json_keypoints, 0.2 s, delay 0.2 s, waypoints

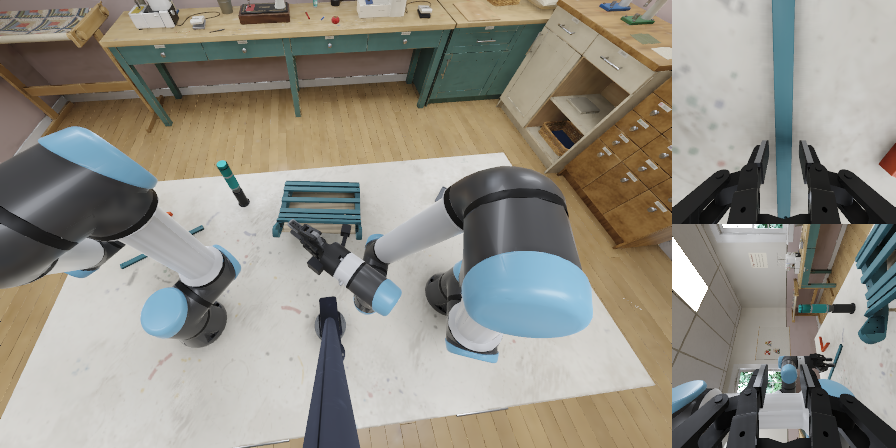R 207 60 302, 71 71 0, 0 1 -100, 36. L 375 597 39, 0 0 -100, 89 45 0, 34. Camera -94 -7 847, 49 -6 -87, -11 -99 0
{"right": {"points": [122.0, -24.8, 301.9, 207.1, 59.7, 330.1, 207.0, 60.0, 274.2]}, "left": {"points": [374.8, 596.7, 159.3, 398.8, 609.0, 39.3, 350.4, 584.4, 39.3]}}

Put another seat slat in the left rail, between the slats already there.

{"right": {"points": [122.2, -24.7, 302.9, 207.7, 59.9, 329.8, 206.9, 59.9, 273.9]}, "left": {"points": [374.6, 595.8, 147.8, 398.9, 609.2, 27.9, 350.1, 584.1, 27.8]}}
